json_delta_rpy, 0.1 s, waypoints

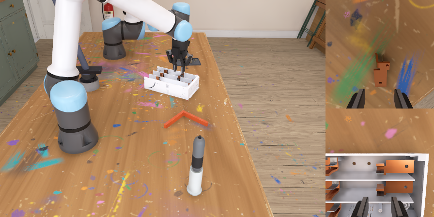R 460 -17 883, 0 1 -100, 89 -46 -1, 33. L 162 777 861, 0 0 -100, -73 68 0, 42. Camera 396 -1185 1437, -1 83 -56, 100 1 0

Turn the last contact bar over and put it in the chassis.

{"right": {"position": {"x": 0.0, "y": -0.1, "z": 0.0}, "rotation": {"roll": -0.6, "pitch": 0.0, "yaw": 0.0}}, "left": {"position": {"x": -1.0, "y": 1.0, "z": -29.5}}}
